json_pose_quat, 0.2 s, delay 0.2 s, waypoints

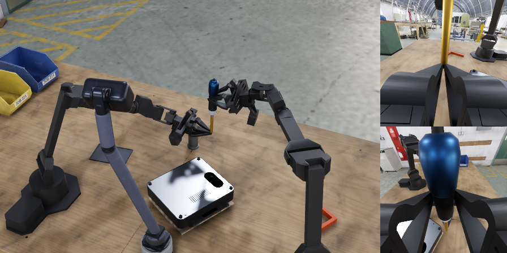R 403 -19 344, -8 95 -31, 100 9 1, 29. L 403 -5 187, 4 -98 -17, -100 -4 -1, 2. Camera -810 -521 1282, 70 34 -63, 42 -91 -2
{"right": {"position": [0.403, -0.019, 0.344], "rotation": [0.431, -0.546, -0.598, -0.398], "gripper": 0.029}, "left": {"position": [0.403, -0.005, 0.187], "rotation": [0.445, 0.549, -0.533, 0.466], "gripper": 0.002}}

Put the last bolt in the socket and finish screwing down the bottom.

{"right": {"position": [0.404, -0.016, 0.346], "rotation": [0.427, -0.550, -0.599, -0.395], "gripper": 0.024}, "left": {"position": [0.404, -0.006, 0.189], "rotation": [0.450, 0.546, -0.528, 0.470], "gripper": 0.000}}
